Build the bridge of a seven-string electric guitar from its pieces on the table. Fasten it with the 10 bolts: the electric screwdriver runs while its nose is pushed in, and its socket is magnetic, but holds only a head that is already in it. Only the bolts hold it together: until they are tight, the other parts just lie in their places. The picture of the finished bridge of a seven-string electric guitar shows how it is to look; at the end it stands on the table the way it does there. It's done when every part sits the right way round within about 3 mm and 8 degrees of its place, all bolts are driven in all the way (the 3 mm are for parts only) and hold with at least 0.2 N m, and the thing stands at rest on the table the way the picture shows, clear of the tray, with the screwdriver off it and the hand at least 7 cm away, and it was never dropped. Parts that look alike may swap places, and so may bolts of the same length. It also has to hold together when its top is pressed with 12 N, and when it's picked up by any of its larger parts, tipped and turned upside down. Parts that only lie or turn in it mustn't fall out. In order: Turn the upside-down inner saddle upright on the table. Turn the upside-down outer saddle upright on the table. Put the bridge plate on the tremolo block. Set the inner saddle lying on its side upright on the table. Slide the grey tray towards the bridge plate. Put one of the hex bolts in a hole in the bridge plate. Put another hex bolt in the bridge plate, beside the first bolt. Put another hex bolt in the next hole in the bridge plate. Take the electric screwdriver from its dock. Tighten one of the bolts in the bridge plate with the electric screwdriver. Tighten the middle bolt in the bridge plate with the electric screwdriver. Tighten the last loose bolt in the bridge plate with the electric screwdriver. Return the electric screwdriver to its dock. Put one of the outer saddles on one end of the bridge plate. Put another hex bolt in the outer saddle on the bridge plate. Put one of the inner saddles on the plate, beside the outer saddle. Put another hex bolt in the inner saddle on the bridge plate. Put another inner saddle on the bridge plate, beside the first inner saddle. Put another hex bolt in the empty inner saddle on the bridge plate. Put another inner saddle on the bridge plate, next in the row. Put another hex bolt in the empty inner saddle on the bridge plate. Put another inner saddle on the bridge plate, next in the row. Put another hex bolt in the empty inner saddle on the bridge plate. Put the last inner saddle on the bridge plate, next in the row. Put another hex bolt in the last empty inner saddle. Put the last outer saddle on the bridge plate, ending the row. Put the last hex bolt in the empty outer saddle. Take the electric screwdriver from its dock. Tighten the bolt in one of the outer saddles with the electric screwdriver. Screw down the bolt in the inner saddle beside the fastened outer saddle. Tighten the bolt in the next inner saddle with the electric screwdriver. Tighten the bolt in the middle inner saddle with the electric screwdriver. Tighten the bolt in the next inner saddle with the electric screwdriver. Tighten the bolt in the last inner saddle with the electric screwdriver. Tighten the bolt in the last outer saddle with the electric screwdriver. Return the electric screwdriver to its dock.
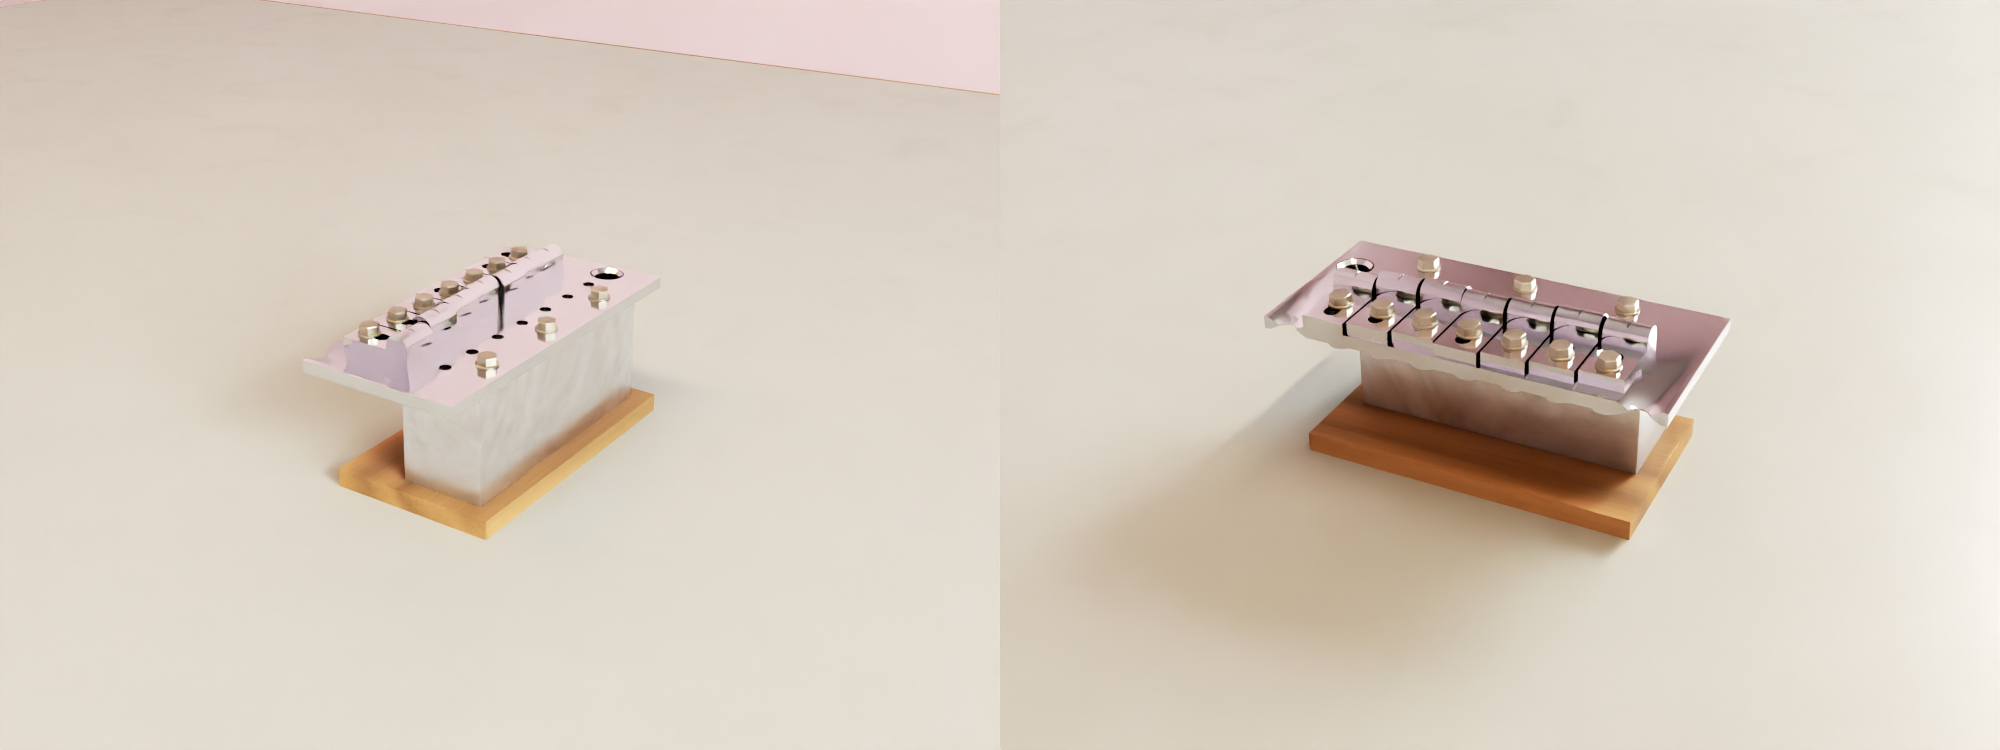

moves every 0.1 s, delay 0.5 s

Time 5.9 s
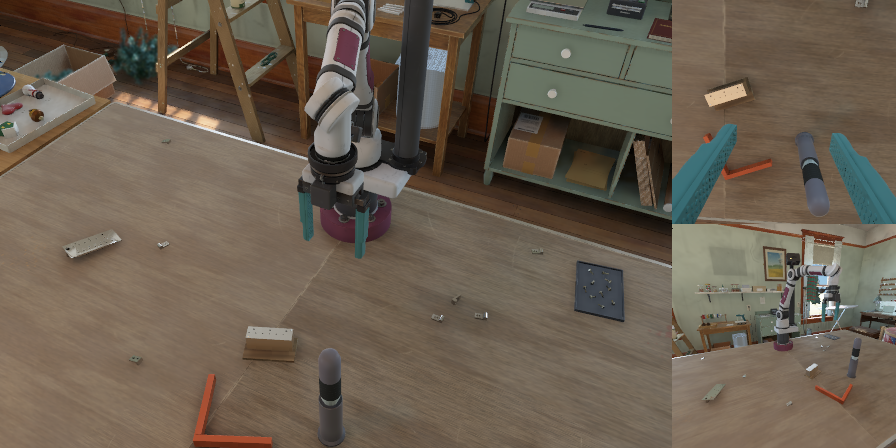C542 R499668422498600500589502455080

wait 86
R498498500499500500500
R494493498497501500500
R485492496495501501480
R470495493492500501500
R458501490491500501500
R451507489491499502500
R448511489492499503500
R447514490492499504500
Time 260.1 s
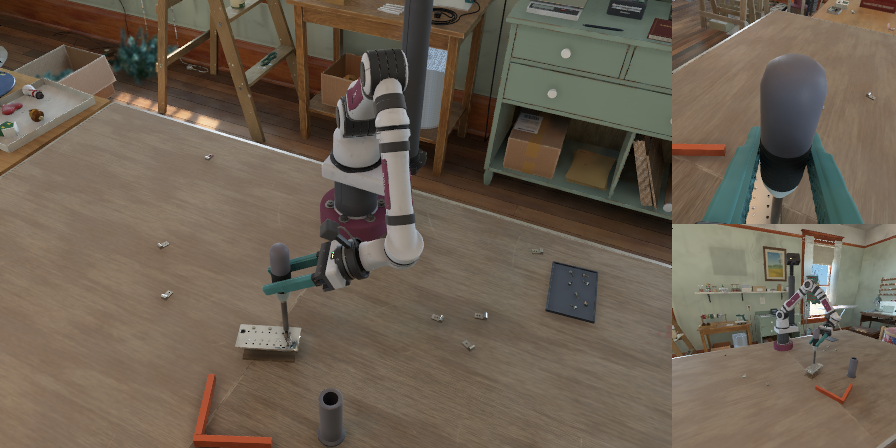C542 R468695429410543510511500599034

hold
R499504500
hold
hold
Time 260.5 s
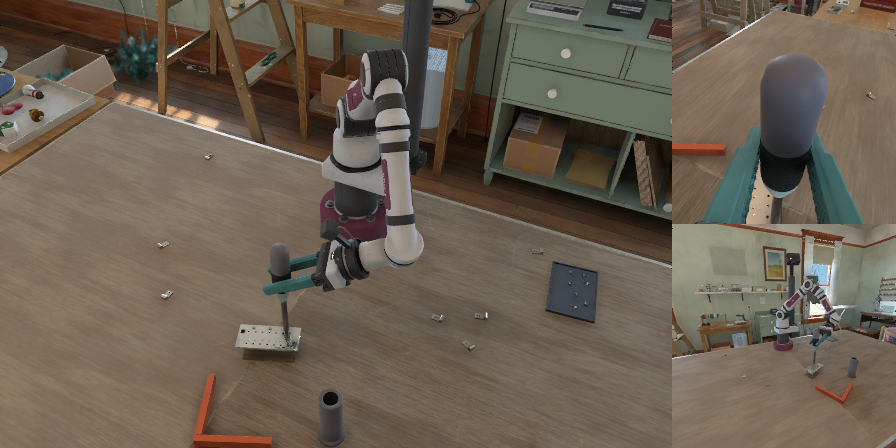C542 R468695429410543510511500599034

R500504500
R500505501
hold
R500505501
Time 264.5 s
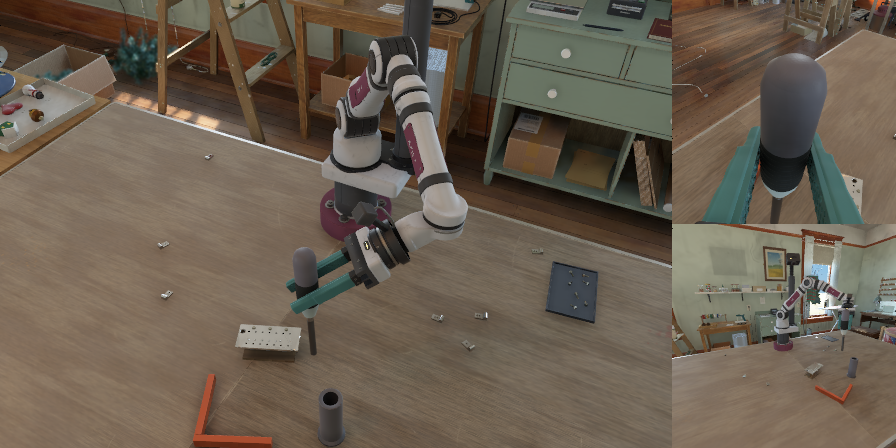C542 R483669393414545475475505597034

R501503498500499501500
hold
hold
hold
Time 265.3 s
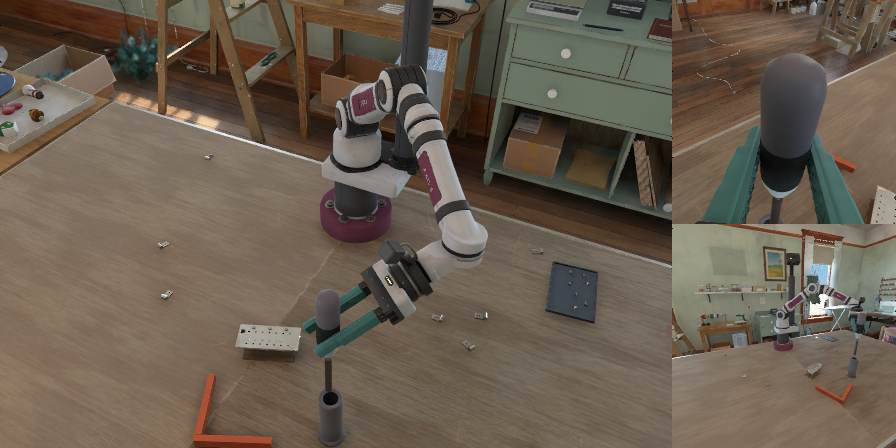C542 R490673379417542465461500592034

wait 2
R500503499
R500509499
R501519499
R501528499
R502534499
R503536500
R503535499
R503532499500500499500
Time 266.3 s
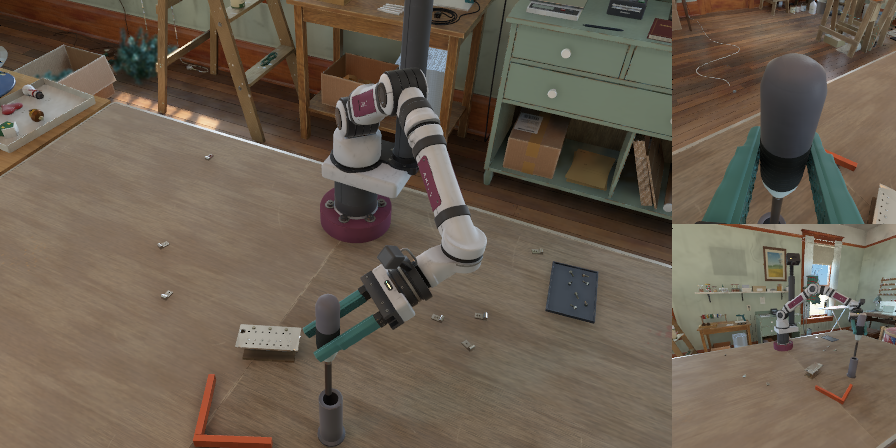C542 R490675378417542465461500592034

R502527499
R501522500
R501515501
R500509500
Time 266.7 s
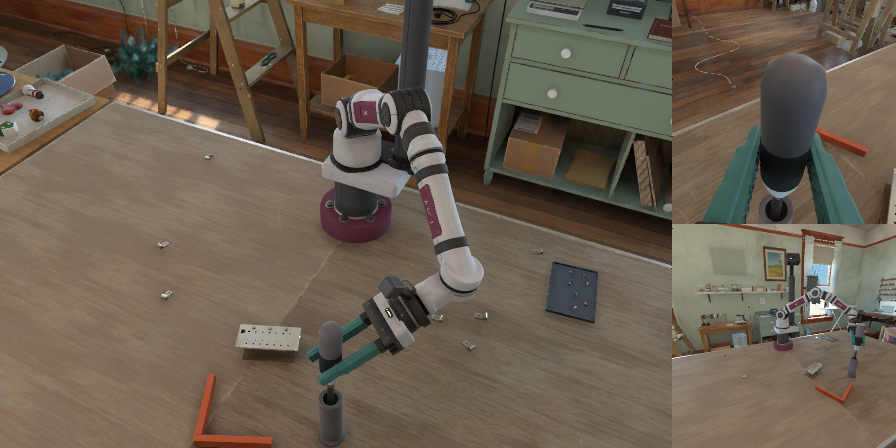C542 R490689378416542465461500592034

R500508500
hold
hold
hold
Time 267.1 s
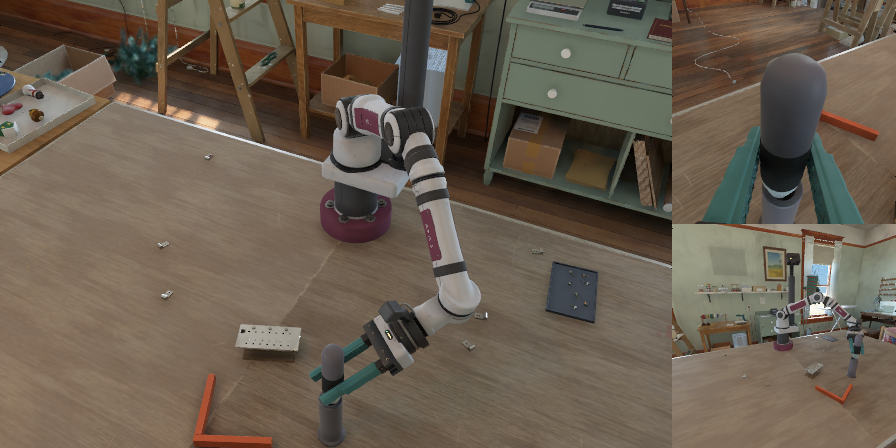C542 R491702377417543465461501592034

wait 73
R500505500
R500501500
R499498500
R498497500
R498497500
R499500501
R499502500
R500504500
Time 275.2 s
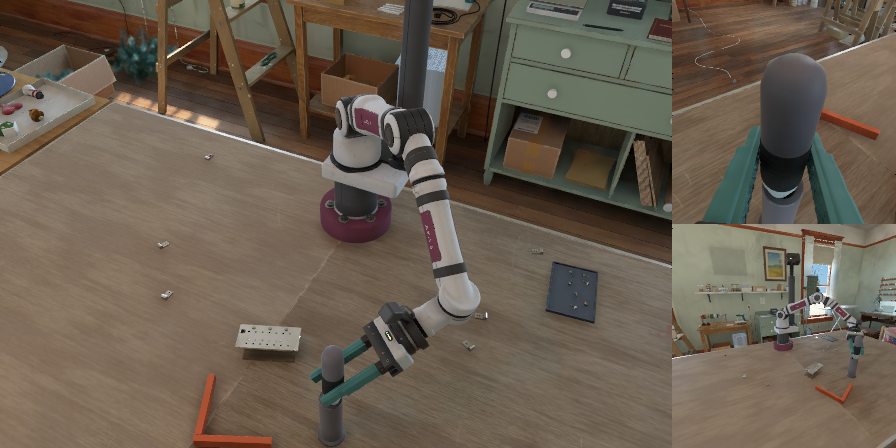C542 R491702377417543465461501592034

R500505500
R500505500
R500503499
hold
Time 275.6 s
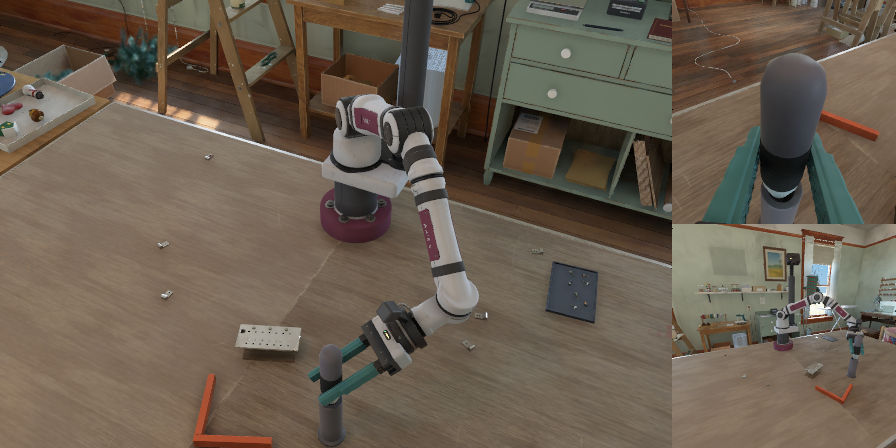C542 R490701377417543465461501592034

R500501499
hold
hold
hold
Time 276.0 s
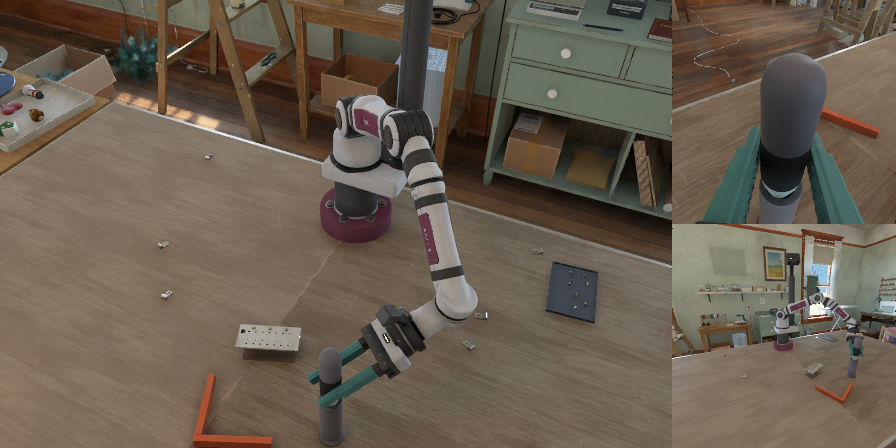C542 R490704378417543465461500592034

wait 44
R500501498499500500532
hold
hold
hold
hold
hold
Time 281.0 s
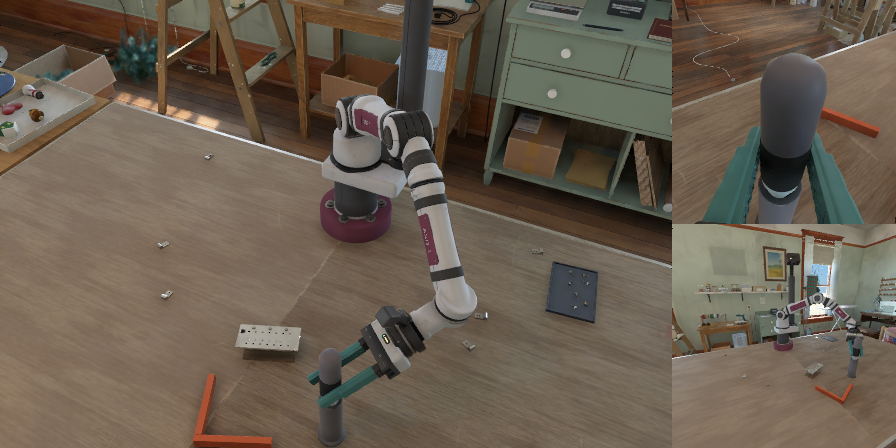C542 R490704378417543465461500592034

R501499501
R506496503
R512491505
R522483509
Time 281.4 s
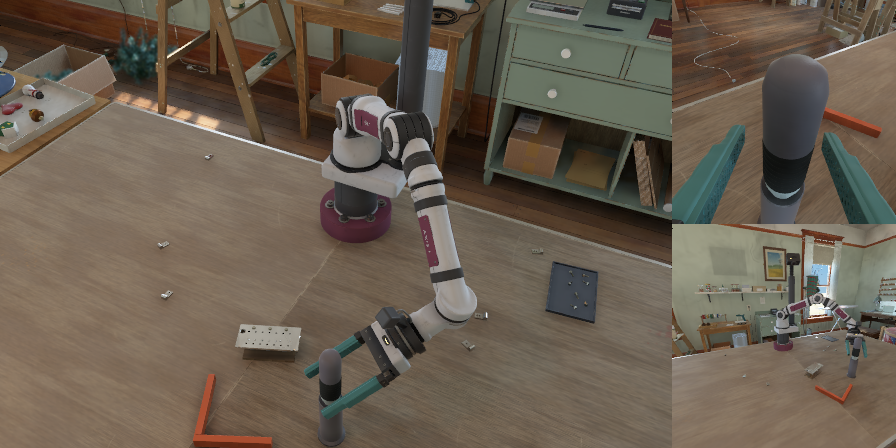C542 R490704377417543465461501592066

R531477513
R538475516502498498500
R542477519504496495494
R545485521508494491500
R548494523511493489500
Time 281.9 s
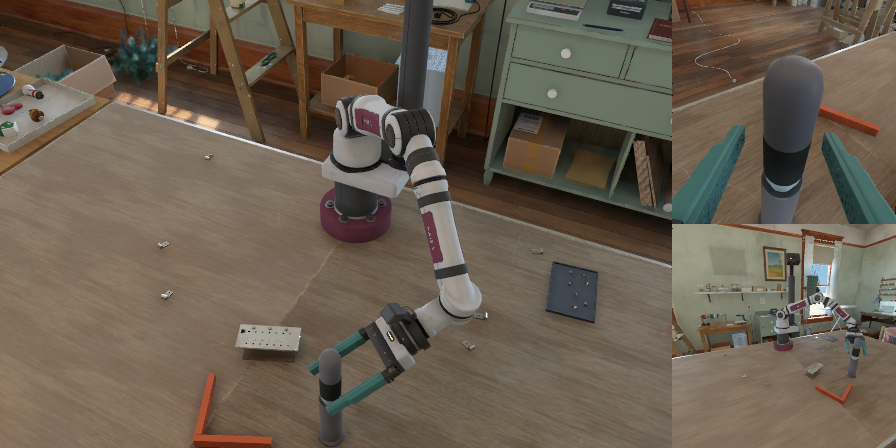C542 R493702378417543464461501592066

R549501526513492488500
R548505529514491487500
R548506531514491486500
R548505531515491486500
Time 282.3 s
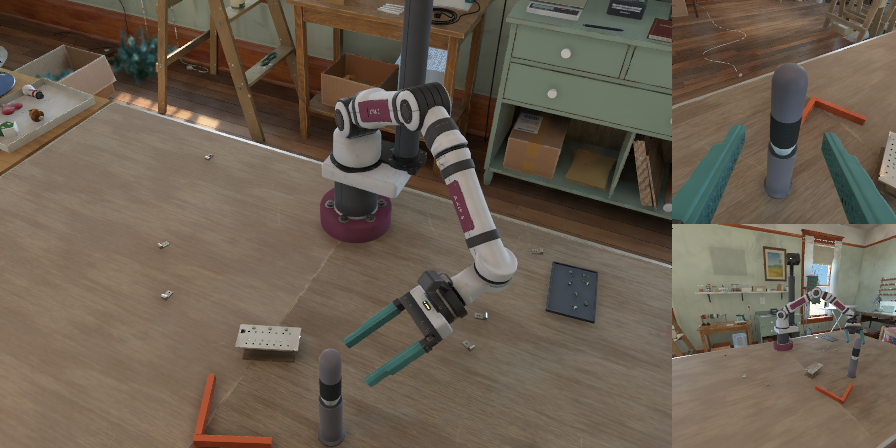C542 R508692385420546462458500591066

R548506532515490486500
R547507533515490486500
R547508535515489485500
R547509538516489485500
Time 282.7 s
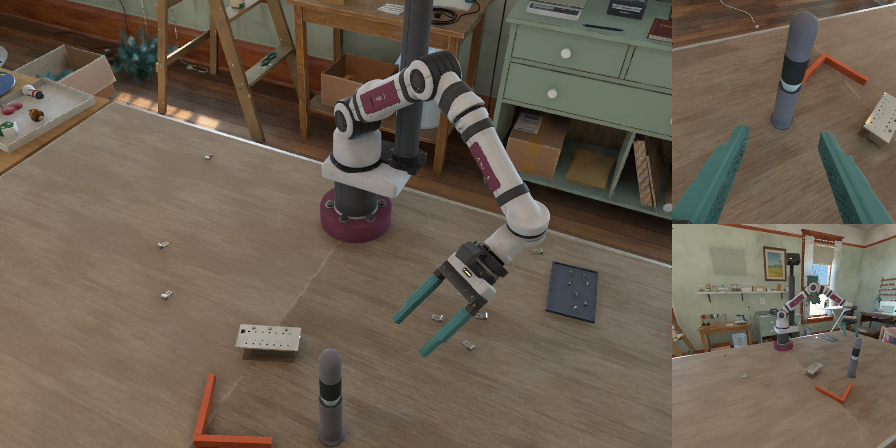C542 R526691394432563463448494585060

R546509540516489486500
R545508541515489486500
R543510544515489486500
R540511546516490486500
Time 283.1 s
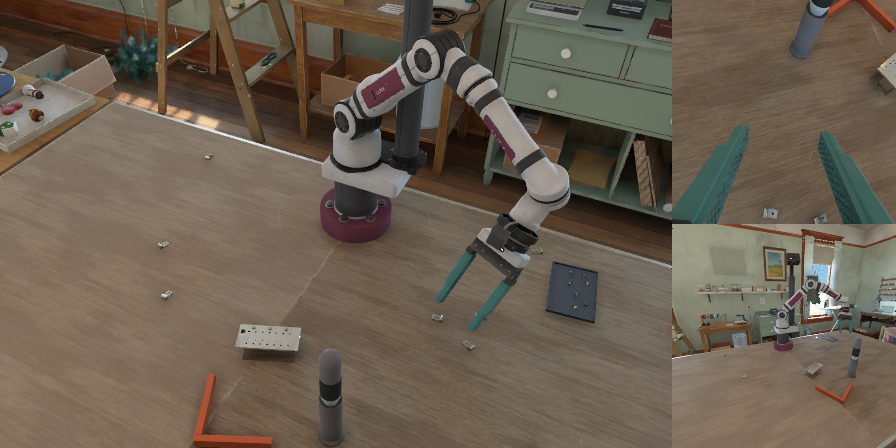C542 R549695408454583470433489573060

R537512547516490487500
R535513548515490487500
R534514547515491487500
R534514547515491488500
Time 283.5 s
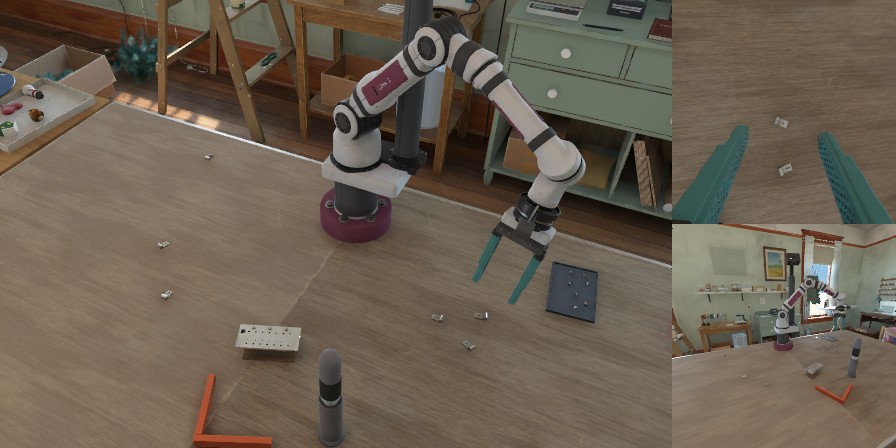C542 R566698422473594481421489560060

R533515547515492489500
R532517547515492489500
R529522546515493490500
R525527544514494492500
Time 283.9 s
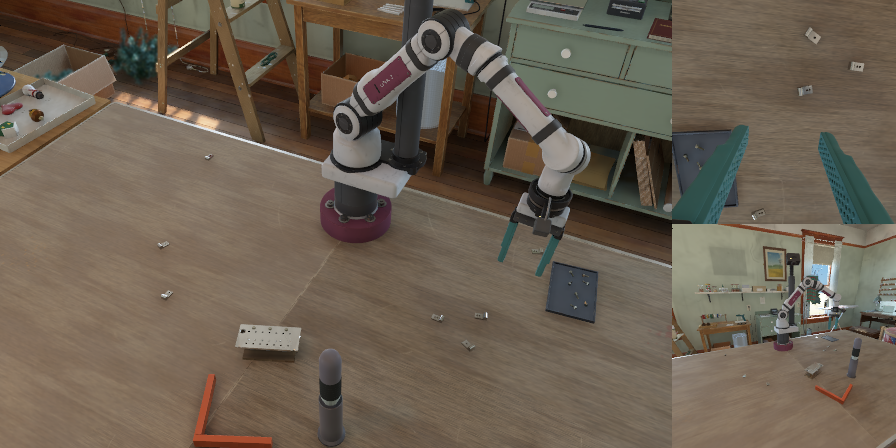C542 R585705444495600501410494543060

R522530542513495494500
R519531538511496495500
R513530527508497498500
R507528517506498500500
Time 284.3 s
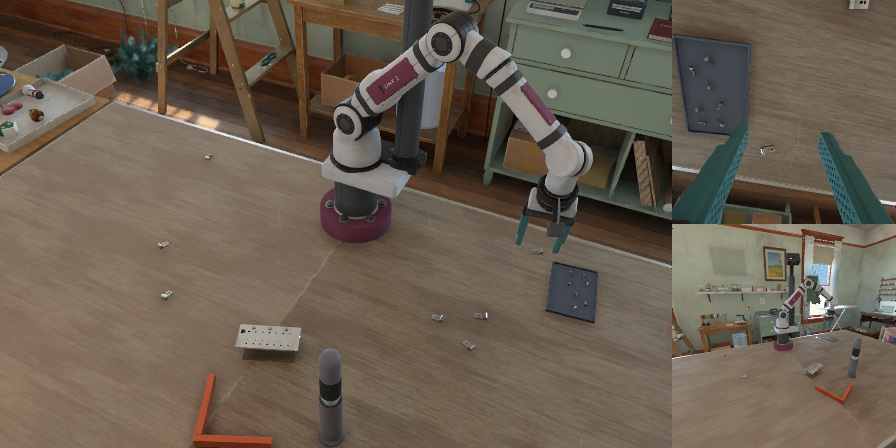C542 R600712463508597522405501531060

R504521509503499501500
R502514504
R501508501501500500500
hold
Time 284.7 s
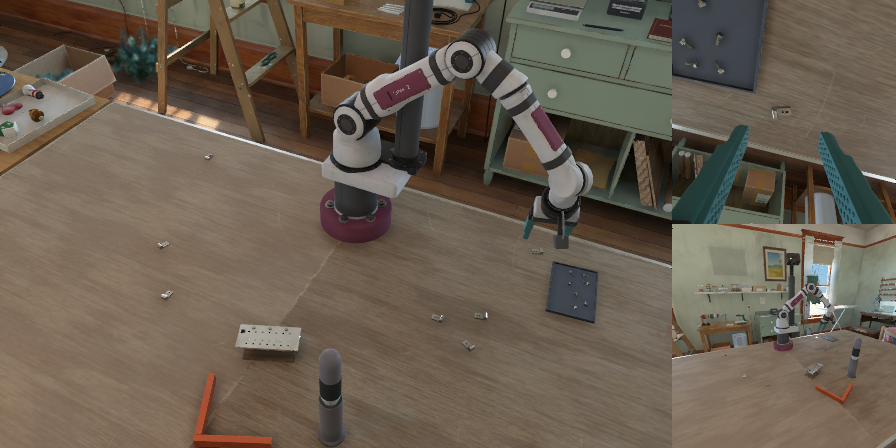C542 R610725481514591540403504523060

hold
hold
hold
hold
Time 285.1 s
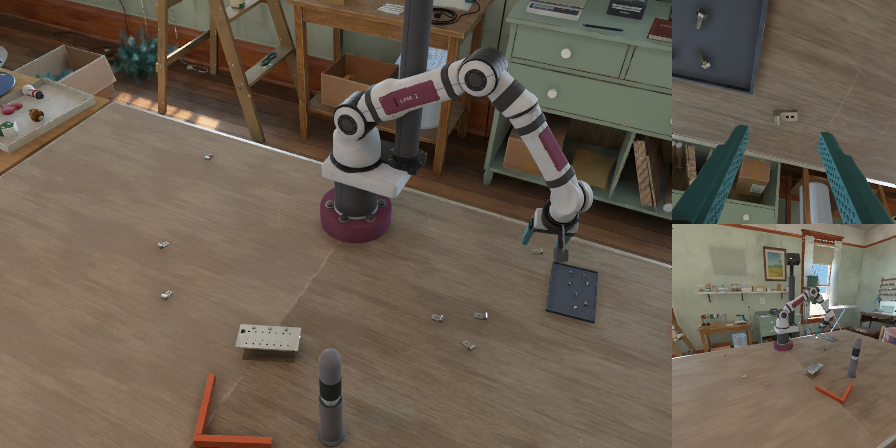C542 R612734486511589545402502521060

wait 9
R500499500498499501500
R500497500494498502500
R500496500487496503481
R499498501480493505500
R499500501476493504500
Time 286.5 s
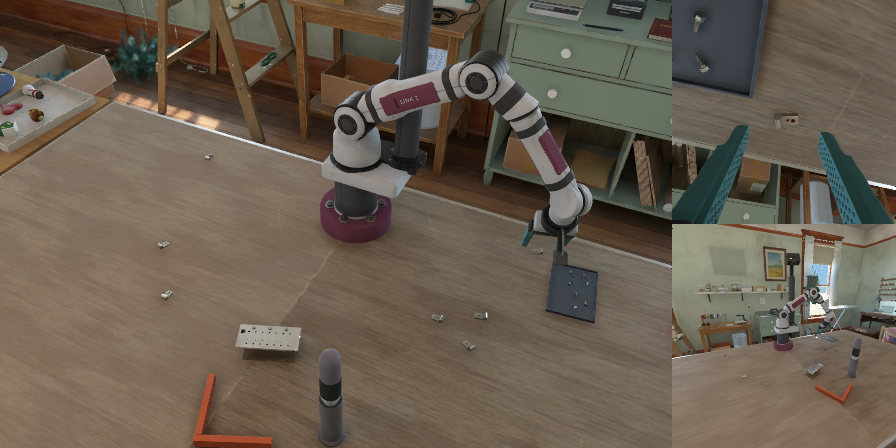C542 R612735486512588546402502521060

R500501500476493502500
R501501500481494501500
R501502501488496500500
R501503501494498500500
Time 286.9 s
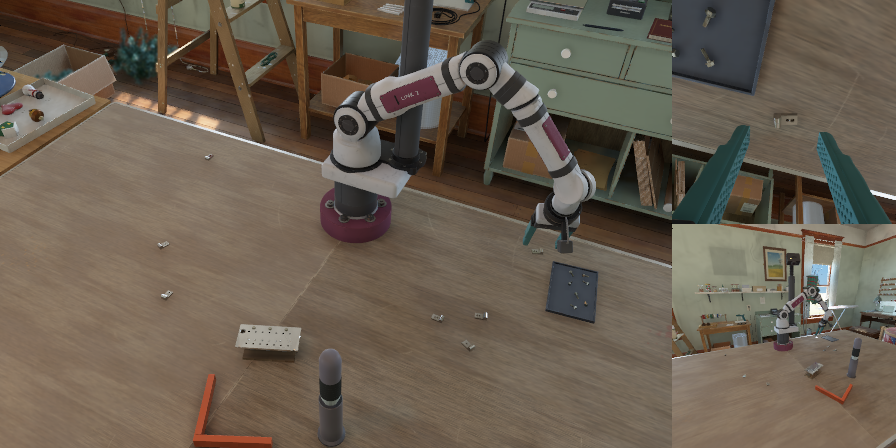C542 R612734486506594533401501517050

R500502500498499500500
hold
hold
hold
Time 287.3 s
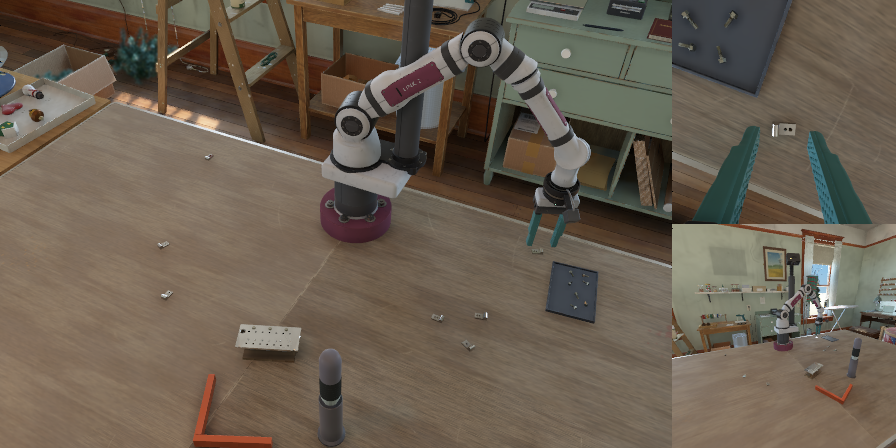C542 R612734486502600506400501508041

hold
hold
hold
hold
hold
